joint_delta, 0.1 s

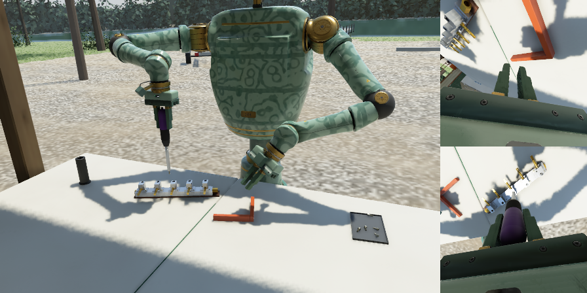R joints 90 56 -99 125 110 -97 99, 370 -229 281, 2 1 -100, -1 -100 -1, 32. L joints 37 44 -79 111 41 -44 -117, 373 78 108, 36 -54 -76, 48 81 -35, 15. Torso joints 433. Base. Camera 1300 437 618, -84 -41 -35, -42 91 -4

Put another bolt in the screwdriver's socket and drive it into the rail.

R452526489506434532476468 L533565488499642511465500 T499 B500500500
